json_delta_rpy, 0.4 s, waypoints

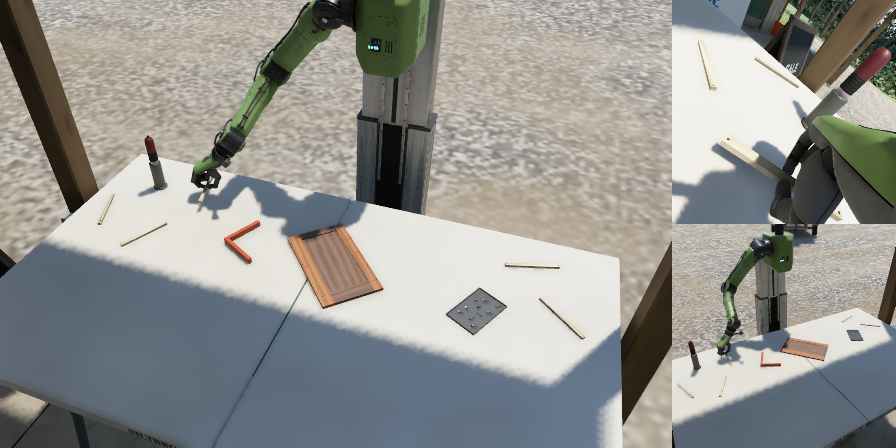R 301 -553 30, 1 -3 -100, 24 -97 3, 1, tips 18 35 106, 18 57 108, 6 44 64, -10 42 57. Base. Camera 1606 414 1197, -71 -27 -65, -35 94 -1

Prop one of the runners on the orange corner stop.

{"arm": {"position": {"x": 11.2, "y": 12.7, "z": 57.8}, "rotation": {"roll": 3.9, "pitch": -16.2, "yaw": 10.8}, "grip": 0.00, "thumb": {"thumb_x": 0.5, "thumb_y": 3.6, "thumb_z": -1.5}, "index": {"index_x": 0.6, "index_y": -3.9, "index_z": -1.9}, "middle": {"middle_x": 0.0, "middle_y": -0.5, "middle_z": 0.4}, "ring": {"ring_x": 0.0, "ring_y": -0.3, "ring_z": 0.5}}}
